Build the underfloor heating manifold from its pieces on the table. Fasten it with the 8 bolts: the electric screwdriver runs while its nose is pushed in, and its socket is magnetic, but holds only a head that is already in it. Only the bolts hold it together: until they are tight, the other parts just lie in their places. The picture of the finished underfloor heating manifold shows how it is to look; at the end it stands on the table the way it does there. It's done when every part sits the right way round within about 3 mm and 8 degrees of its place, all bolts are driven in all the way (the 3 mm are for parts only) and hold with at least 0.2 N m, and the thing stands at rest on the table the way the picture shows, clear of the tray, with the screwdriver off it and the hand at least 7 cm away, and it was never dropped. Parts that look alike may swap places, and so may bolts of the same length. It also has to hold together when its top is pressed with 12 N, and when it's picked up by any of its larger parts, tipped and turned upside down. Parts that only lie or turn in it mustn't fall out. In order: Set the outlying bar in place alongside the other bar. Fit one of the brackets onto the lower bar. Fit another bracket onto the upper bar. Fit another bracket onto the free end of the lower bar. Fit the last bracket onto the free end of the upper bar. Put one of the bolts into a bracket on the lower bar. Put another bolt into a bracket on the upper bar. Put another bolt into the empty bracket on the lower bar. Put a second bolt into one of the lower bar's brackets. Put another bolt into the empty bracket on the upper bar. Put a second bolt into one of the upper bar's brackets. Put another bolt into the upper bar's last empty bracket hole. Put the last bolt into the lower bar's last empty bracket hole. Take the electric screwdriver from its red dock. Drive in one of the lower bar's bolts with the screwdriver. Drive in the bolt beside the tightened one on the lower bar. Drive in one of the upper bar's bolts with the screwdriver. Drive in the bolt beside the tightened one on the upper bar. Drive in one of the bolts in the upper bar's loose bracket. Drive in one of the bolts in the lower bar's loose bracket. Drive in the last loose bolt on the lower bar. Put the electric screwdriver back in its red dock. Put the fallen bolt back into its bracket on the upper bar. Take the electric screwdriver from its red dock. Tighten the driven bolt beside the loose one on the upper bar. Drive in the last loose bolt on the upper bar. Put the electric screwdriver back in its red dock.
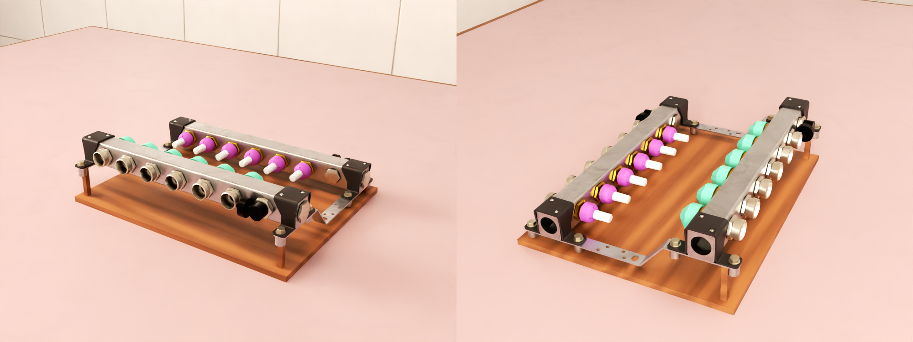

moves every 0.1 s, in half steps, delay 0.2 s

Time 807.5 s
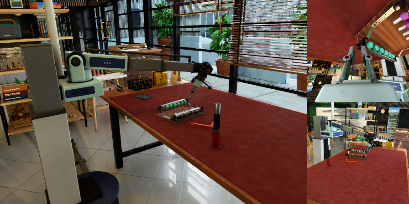C518 R562620667457588519473508404017e564568649

R421502599517482457500
R415504594515482455500
R411504590513482455500
R408506588513480455500
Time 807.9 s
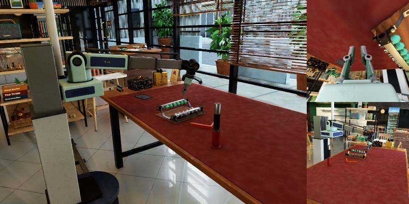C518 R550620683475594524486520403017e544564661

R404506585511480455500
R400506581511480453500
R398504579509482453500
R396502577509482453500
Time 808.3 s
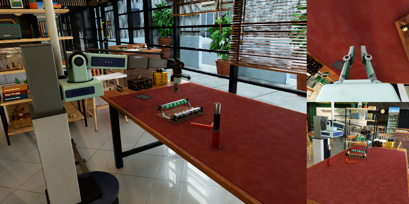C518 R536621697496596528502528404017e519563670

R396504577507482454500
R394506577505480454500
R393506575503480452500
R391506573503482452500
